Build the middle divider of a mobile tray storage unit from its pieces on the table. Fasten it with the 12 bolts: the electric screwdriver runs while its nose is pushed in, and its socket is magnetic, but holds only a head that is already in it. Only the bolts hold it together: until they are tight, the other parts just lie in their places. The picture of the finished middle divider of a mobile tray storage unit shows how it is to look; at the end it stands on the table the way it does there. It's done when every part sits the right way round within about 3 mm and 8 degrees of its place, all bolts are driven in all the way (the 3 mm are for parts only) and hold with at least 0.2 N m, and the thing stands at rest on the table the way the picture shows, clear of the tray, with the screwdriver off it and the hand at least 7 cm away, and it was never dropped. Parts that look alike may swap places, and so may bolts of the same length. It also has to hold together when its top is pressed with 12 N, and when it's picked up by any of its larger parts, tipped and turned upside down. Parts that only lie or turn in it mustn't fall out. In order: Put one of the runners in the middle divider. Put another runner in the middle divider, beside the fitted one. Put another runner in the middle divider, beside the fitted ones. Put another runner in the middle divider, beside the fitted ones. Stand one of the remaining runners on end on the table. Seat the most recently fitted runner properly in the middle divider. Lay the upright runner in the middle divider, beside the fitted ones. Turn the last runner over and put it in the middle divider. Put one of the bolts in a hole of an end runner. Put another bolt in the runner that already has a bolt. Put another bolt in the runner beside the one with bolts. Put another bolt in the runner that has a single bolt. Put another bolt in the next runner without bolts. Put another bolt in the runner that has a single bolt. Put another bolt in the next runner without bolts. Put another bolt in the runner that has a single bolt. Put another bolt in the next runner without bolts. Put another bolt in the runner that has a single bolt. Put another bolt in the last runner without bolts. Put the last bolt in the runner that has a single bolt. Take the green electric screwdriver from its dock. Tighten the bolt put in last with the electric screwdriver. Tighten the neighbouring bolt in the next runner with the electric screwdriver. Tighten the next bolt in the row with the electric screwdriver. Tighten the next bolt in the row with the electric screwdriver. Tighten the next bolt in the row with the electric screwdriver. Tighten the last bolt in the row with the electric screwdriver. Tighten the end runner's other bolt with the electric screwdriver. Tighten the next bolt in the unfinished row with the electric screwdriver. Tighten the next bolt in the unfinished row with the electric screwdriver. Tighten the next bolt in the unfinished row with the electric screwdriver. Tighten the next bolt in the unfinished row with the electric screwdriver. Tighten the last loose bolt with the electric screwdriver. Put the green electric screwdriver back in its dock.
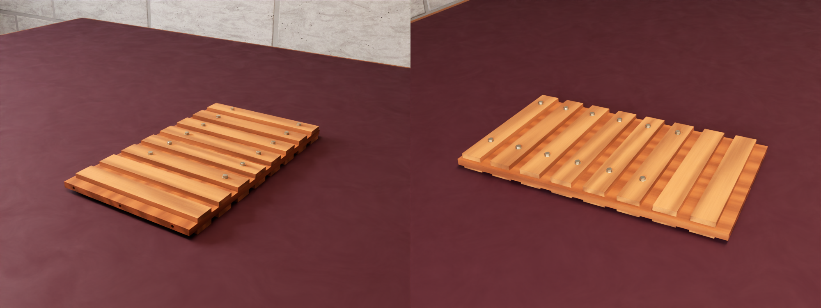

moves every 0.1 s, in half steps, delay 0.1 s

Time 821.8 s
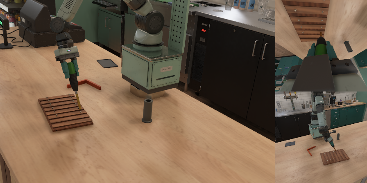C524 R436643595526592470576500564036e466524633

R510482494528500525500
R512486493528500525500
R512488493527500523500
R510492494523500519500
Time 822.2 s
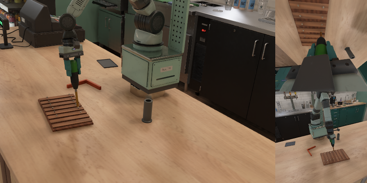C524 R439640593510599488576500565036e479519624

R507496496515500514500
R503498498508500507500
R502498499504500502500
hold
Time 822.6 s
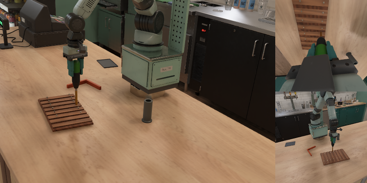C524 R440639592499600501576500565036e488519617

hold
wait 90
R501496497
R506496494
R508498491
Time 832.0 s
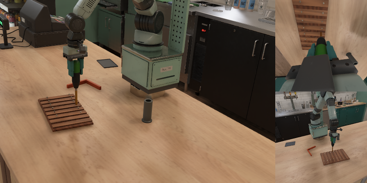C524 R440639592499600501576500564036e488519617

R511502487
R511506487
R508506491
R504506495
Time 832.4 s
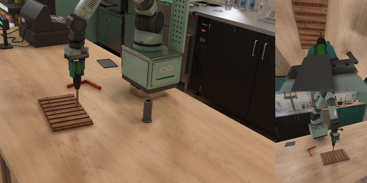C524 R442640590499600501576500565036e489519616

R502504499
hold
R501502502
hold
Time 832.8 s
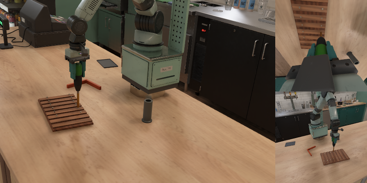C524 R443641589499600501576500565036e489520615

hold
hold
hold
hold
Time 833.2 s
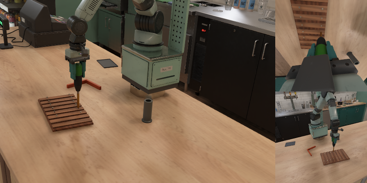C524 R443642589499600501576500565036e489520615

hold
hold
hold
hold
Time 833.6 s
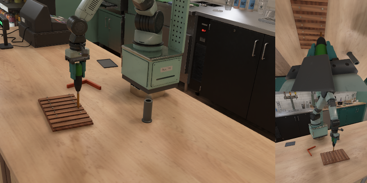C524 R443642589499600501576500565036e489520615

hold
R500502500
R500504500
R500508500
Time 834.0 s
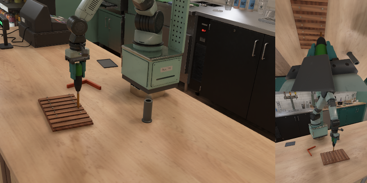C524 R443642589499600501576500564036e489520615

hold
hold
hold
hold
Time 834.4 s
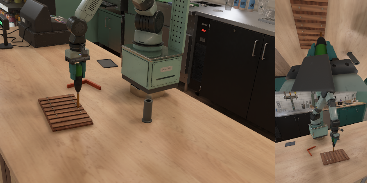C524 R443642589499600501576500565036e489521615

R500506500
hold
hold
hold
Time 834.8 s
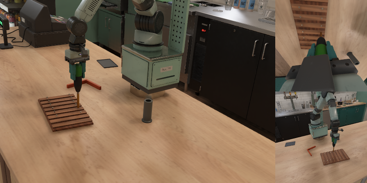C524 R443642589499600501576500565036e489521614

hold
R501506502
hold
hold
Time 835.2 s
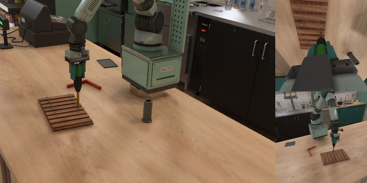C524 R443642589499600501576500565036e488521614

hold
R500506500
hold
hold
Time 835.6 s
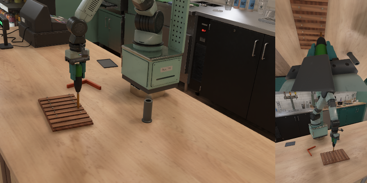C524 R443643589499600501576500565036e488521614

hold
hold
R500506500
hold
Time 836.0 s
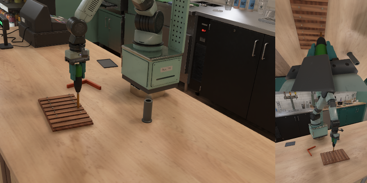C524 R443643589500600501576500565036e488521614

hold
hold
hold
R500506500
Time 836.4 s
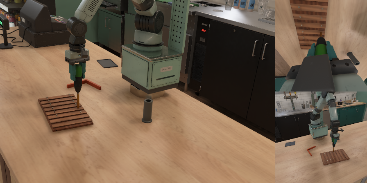C524 R443643589500600501576500565036e488521614

hold
hold
hold
R501506502
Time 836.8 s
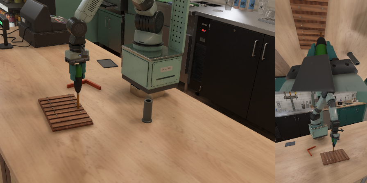C524 R443643589500600501576500565036e488521614

hold
hold
hold
hold
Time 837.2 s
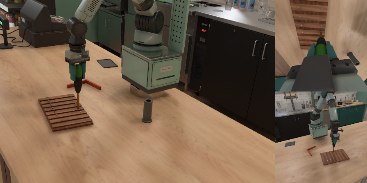C524 R443643589499600501576500565036e488521614

R500506500
hold
hold
hold
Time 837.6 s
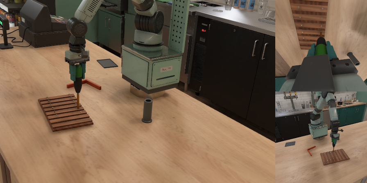C524 R443643589500600501576500565036e488521614

hold
R500506500
hold
hold
